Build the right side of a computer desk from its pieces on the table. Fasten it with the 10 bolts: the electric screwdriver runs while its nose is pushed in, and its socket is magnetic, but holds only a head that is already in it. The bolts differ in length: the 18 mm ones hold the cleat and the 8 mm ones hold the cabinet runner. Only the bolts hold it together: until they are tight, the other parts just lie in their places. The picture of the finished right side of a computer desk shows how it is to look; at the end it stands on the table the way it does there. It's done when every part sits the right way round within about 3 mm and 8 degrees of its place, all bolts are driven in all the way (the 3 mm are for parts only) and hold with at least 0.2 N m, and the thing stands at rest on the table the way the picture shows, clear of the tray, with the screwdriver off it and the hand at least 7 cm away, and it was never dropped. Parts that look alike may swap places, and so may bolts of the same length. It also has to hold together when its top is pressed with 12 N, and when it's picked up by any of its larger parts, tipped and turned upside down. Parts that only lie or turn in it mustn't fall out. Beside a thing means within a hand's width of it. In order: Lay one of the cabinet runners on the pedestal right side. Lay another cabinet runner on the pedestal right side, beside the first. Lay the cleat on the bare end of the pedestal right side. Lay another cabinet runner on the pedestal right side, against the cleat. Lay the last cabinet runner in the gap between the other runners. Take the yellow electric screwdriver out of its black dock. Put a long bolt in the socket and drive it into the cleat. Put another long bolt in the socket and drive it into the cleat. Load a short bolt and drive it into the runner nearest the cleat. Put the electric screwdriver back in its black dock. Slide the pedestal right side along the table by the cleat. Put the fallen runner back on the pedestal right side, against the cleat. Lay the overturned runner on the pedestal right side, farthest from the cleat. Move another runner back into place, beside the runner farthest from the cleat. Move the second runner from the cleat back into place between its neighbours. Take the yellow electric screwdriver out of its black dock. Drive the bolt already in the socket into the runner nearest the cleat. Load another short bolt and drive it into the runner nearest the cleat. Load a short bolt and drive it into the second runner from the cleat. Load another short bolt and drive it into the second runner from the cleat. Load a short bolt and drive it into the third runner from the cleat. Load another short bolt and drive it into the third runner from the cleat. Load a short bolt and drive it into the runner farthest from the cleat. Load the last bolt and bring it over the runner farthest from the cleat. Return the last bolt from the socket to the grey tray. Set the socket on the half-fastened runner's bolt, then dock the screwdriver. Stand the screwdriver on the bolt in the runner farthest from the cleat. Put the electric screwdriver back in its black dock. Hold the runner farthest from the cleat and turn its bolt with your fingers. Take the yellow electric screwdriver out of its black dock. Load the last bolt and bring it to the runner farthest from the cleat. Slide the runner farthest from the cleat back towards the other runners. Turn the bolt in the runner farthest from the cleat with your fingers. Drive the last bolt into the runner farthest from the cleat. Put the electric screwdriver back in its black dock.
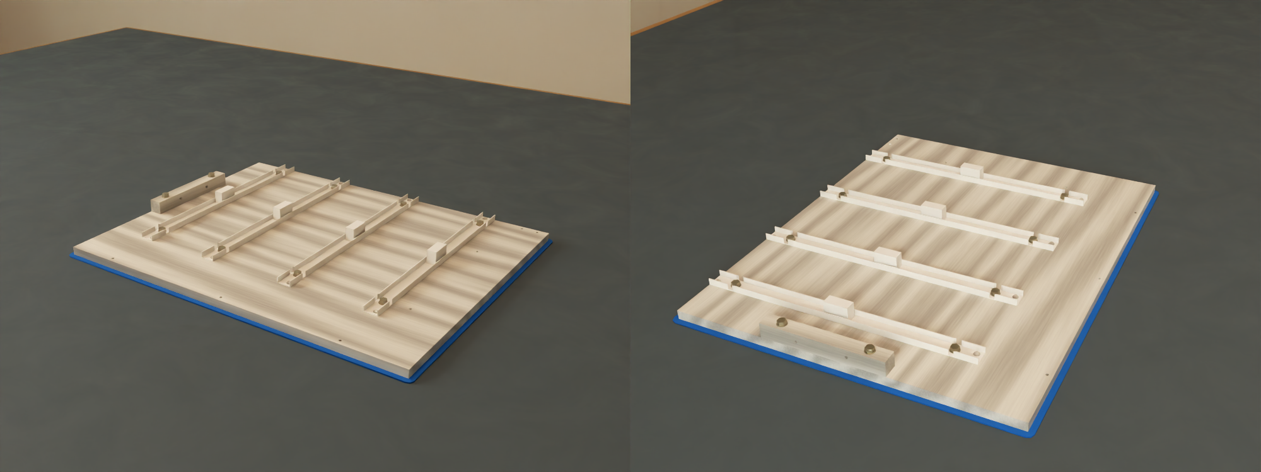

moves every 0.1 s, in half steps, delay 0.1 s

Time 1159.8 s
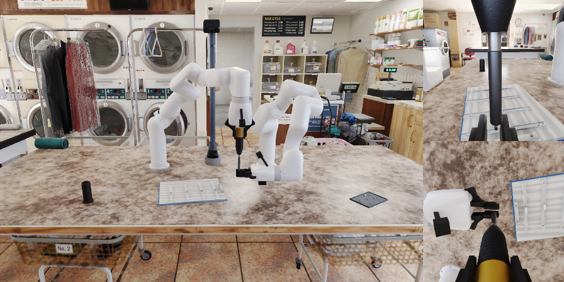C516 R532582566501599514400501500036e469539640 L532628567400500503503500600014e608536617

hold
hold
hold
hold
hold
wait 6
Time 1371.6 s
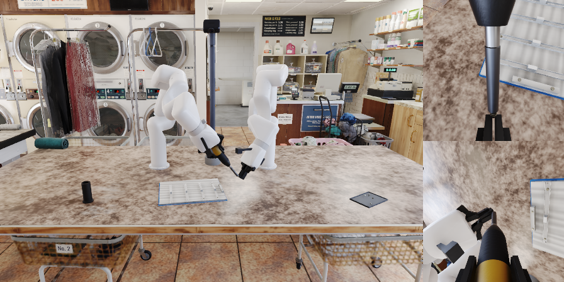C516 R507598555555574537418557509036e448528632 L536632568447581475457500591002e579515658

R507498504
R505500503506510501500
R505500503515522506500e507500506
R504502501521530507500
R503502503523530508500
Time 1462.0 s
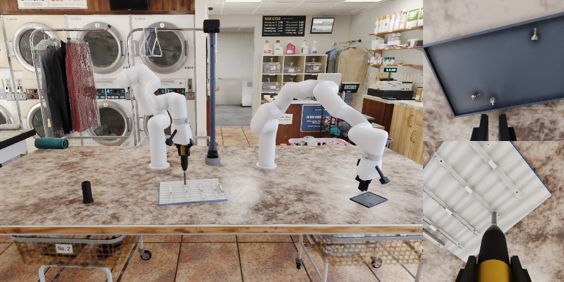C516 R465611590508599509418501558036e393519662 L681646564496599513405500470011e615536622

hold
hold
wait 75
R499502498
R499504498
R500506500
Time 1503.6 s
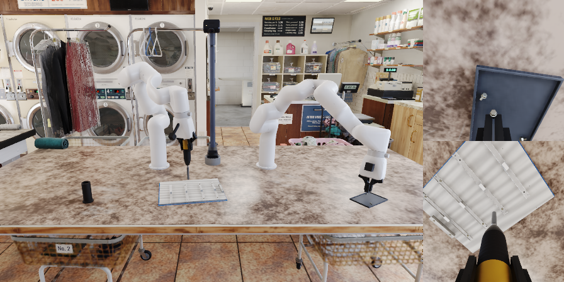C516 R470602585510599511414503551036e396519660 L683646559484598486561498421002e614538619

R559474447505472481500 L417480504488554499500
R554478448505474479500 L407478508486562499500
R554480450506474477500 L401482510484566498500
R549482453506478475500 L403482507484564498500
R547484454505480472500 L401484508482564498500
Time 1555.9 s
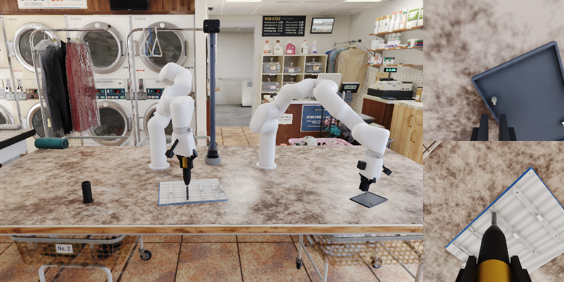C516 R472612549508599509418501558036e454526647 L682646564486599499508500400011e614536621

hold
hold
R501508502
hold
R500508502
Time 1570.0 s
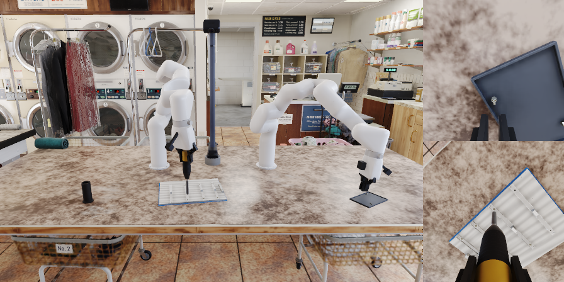C516 R472604549508599509418501558036e452524648 L682647564486599499508500400011e614536621

L520506518501510482489
L517504515500510484500
L511504513501506488500
L505502505
L502500500500500498500
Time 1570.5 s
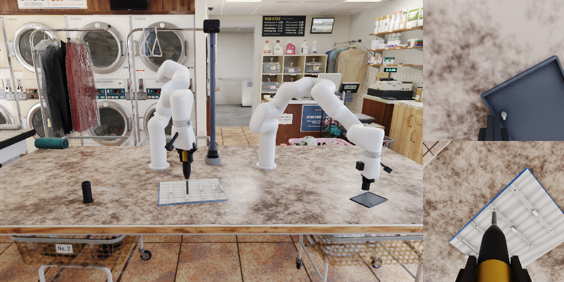C516 R472604549508599509418501558036e452524648 L686648568499600500500500400000e612534622

hold
hold
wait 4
L500502500
L500510500
L500516500
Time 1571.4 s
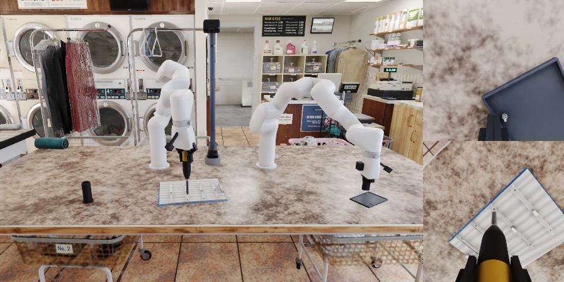C516 R472604549508599509418501558036e452524648 L686648568500600500500500400000e612534621

L499518498
L500512494
L500504492
L503500488
L499500487
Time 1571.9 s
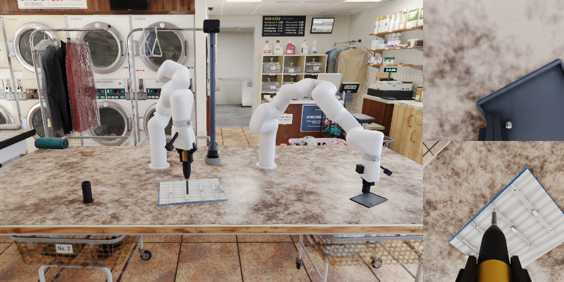C516 R472604549508599509418501558036e452524648 L687651566500600500500500400000e612536620

L497502489
L500498485
L499500487
L501496490
L499490496
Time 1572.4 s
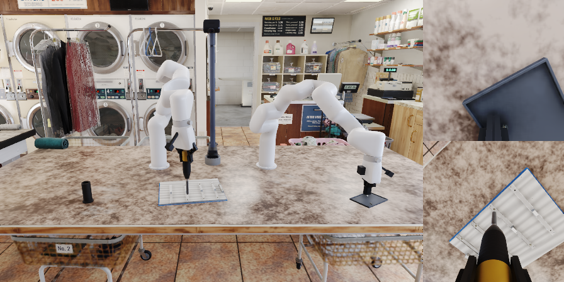C516 R472604549508599509418501558036e452524648 L686651563500600500500500400000e613538618

L490480499
L481472501
L481474503
L484482504
L493490502
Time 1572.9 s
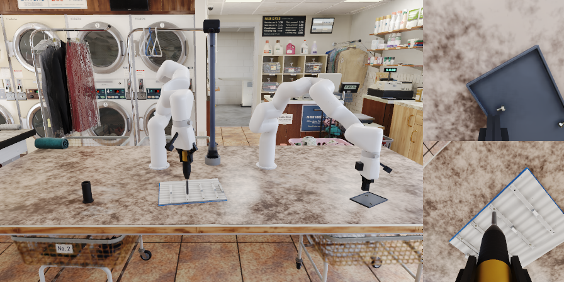C516 R472604549508599509418501558036e452524648 L682645563500600500500500400000e609534621

hold
hold
hold
hold
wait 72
L500500500502510500514
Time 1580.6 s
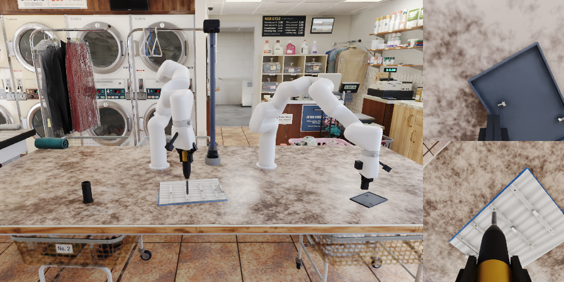C516 R472604549508599509418501558036e452524648 L682645563500600500500500400000e609533621

L500500500505530503509
L500502500507546506500
L500502500508556508500
L502502500510562511500
L502502500509564513500
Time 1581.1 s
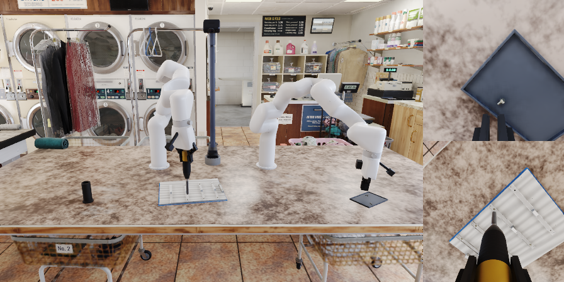C516 R472604549508599509418501558036e451524648 L682645563496600506464504407008e612535621

L502504500507564514500
L502502499506562516500
L500502500505554514500
L500502502503540511500
L502500500502522507500
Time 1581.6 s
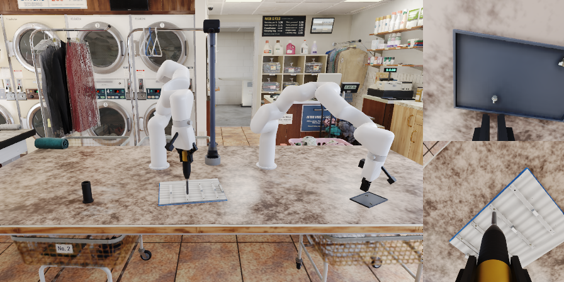C516 R472604549508599509418501558036e451524648 L682646563490598516419502441008e617540619

L500502500501508504500
L498502500500502502500
hold
hold
hold
hold
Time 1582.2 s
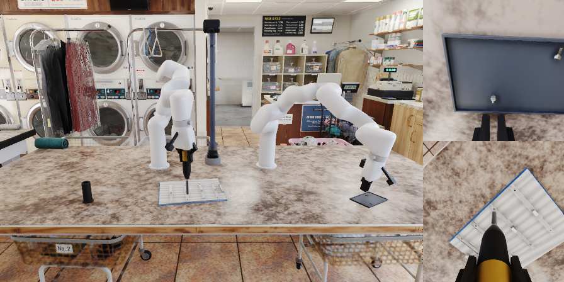C516 R472604549508599509418501558036e452524648 L683646563489598517416500446008e618541619

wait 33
L500504500504500501500
L500512498513502507500
L501516496516502510500
L502516499516500510500
L504512499511500507500
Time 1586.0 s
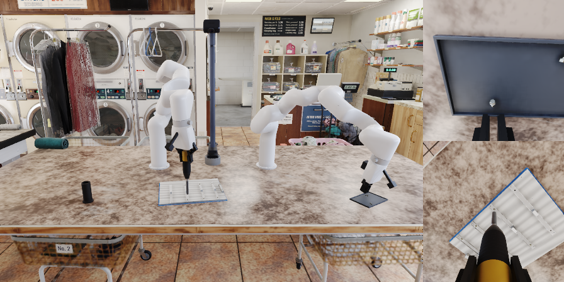C516 R472604549508599509418501558036e451524648 L683648563485596524415500447008e621546615

L500512500
L500510500
hold
L500504500
L500504500
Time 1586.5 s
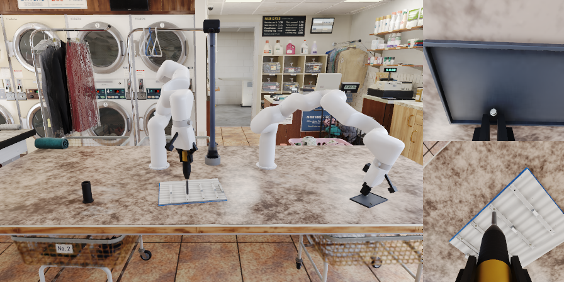C516 R472604549508599509418501558036e451524648 L683651563482594529415500447008e623551613

hold
hold
L500500500500500500495
hold
hold
hold
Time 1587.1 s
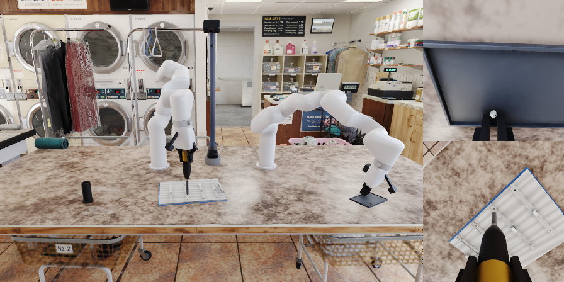C516 R472604549508599509418501558036e452524648 L683651563482594529415500447004e623551613

hold
hold
hold
hold
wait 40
R512492501501496496500 L498490501
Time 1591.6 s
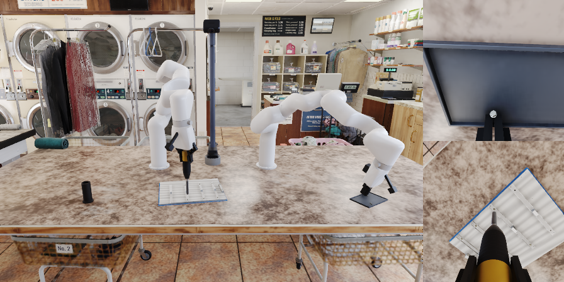C516 R472604549508599509418501558036e451524648 L683651563482594529415500447002e623551613

R530486503504490491500 L498470501
R548478506506482485500e503504488 L477458500495508505500
R560476507507478479500 L444462502489520510500
R568476507508478475500 L416474506486530513500
R570478509506478475500 L406474503482534514500
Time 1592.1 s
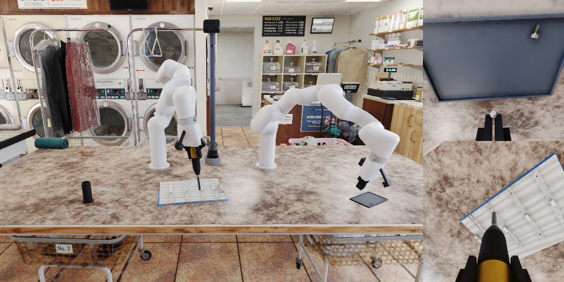C516 R485600551521596517411511545036e452525644 L672643564480595525409491459002e617540619

R572478510504476474500 L403474507480534514500
R570480507505476472500 L402478506480536515500
R568484507505478472500 L400482504480536514500
R568486509505478472500 L403482507480534514500
R570484509503478472500e513516481 L402482506478534513500
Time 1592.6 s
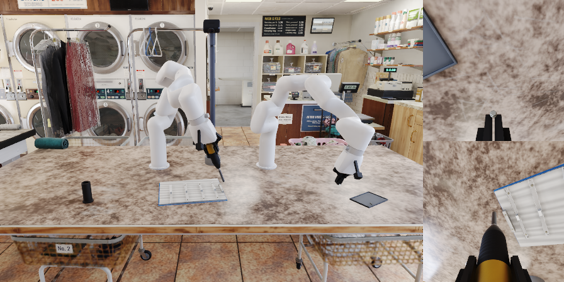C516 R502596553537589527409530527036e452527639 L648638565475596516403476491002e608528629

R566488506501480471500 L405486507479534511500
R565492506501482471500 L403488507477536509500
R556492506500484475500 L404486505477536509500
R546496505499488479500 L403488507477534509500
R534498504500492485500 L402488506475534508500
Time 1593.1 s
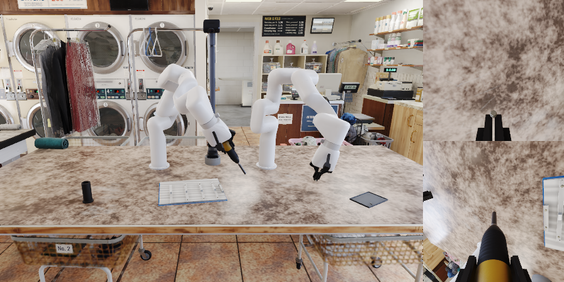C516 R521593555553577536416553510036e455532633 L619633567469595504410470532002e595518644

R524508504501496490500 L400490506476536506500
R519512505 L402492506476534506500
R511514505 L402496506474534506500
L400496506474536504500
R500498500 L403496507475534502500
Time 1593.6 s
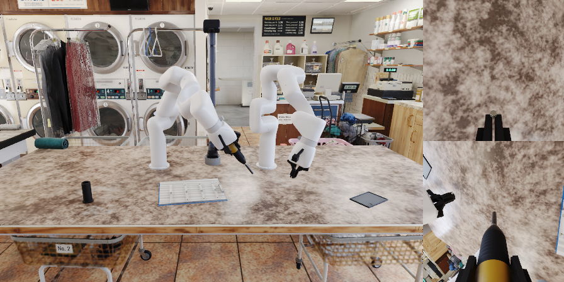C516 R525596557555575537418557509036e457533633 L592632568464593493429478566002e585515655

L412496507477530502500
L426500506481524503500
L444500502485518502500
L448502503485518500500
L439502505482522499500
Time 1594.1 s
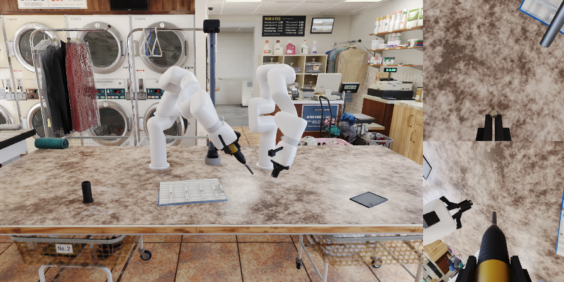C516 R525596557555575537418557509036e456533633 L573631570460591485446490583002e581515662

L431502503482522499500
L433502497485518500500
L444500492490512499500
L461500490
L478498490
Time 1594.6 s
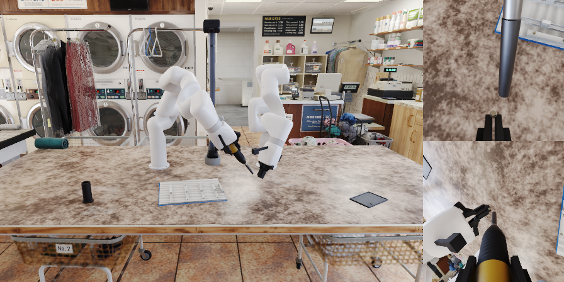C516 R525596557556575537418557509036e456533633 L558632569459589481458500591002e580515663

hold
hold
hold
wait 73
R500500498
R503502495
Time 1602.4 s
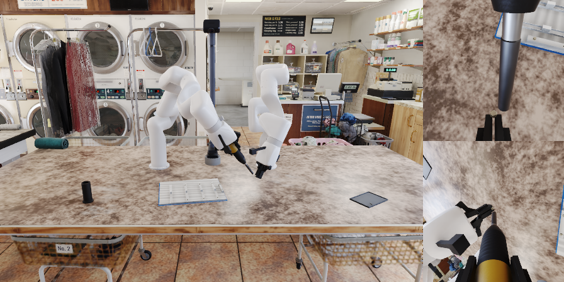C516 R525596557555575537418557509036e456533633 L556632568458589480458500591002e580515662

R506504491
R506504491
R506504493
R507506498
R506506501
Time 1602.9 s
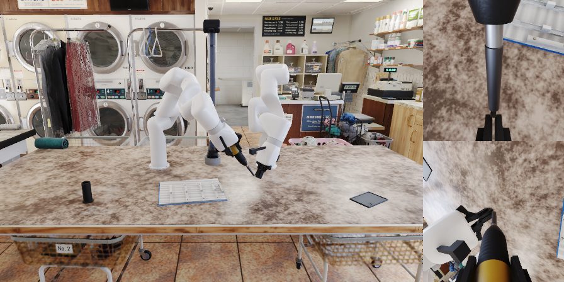C516 R527598555555575537418557509036e458535631 L556632568458589480458500591002e579515662

R504502501 L500498500
R504500501
R506500501
R505500503
R507498504
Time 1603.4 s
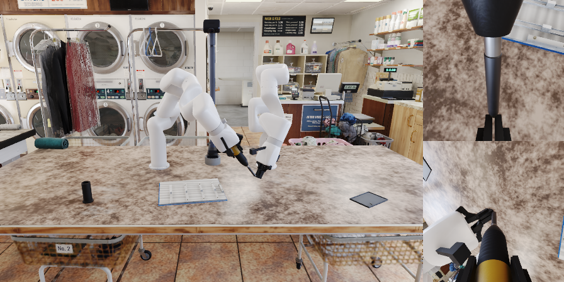C516 R528598555555575537418556509036e458535631 L556632568459589481458500591002e579515662

R507498504502504500500
R505500503510514502500
R503502503517524504500
R504502501521530507500e505500505
R504502501523530508500
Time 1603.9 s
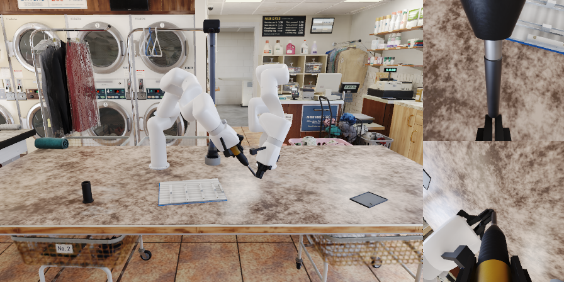C516 R528598555557574536418551524036e458535632 L556632568459589481458500591002e579515662

R503502503521530507500
R501502502521530507500
R503500503520530509500 L497496497
R503500503521530507500
R504502501521530507500
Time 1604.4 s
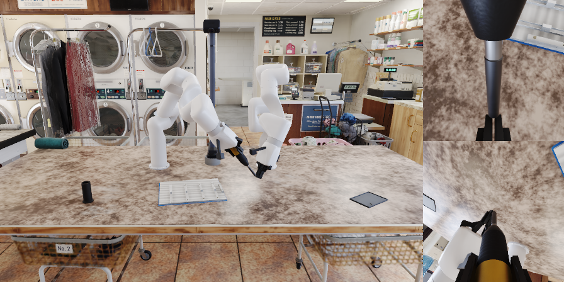C516 R528598555560572534425536555036e458534633 L556632568459589481458500591002e580515662

R504502501523530508500
R503502503521530507500
R503500503521532507500
R503500503520530509500e505498514
R504500501523530508500
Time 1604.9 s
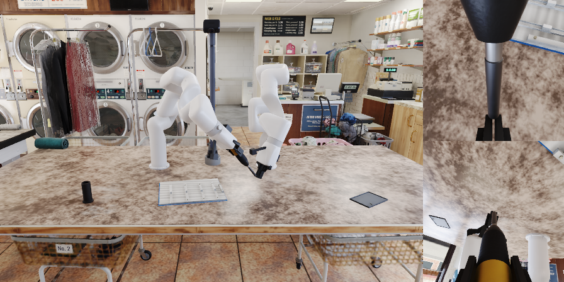C516 R528598555563571531442517579036e458532635 L556632568459589481458500591002e580515662

R503500503523530508500
R501500502519526507500
R501498502510516502500
R500498500
hold
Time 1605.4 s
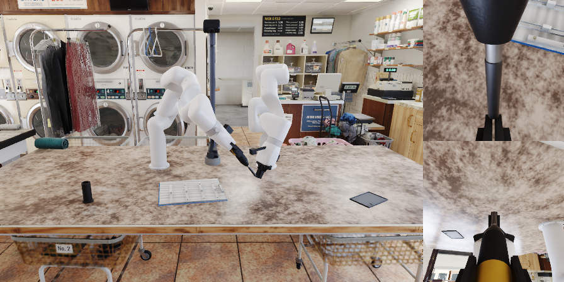C516 R528598555564571528459501591036e458531638 L556632568459589481458500591002e580515662

hold
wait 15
L498500500500500502514
L498500500500500502508
hold
hold
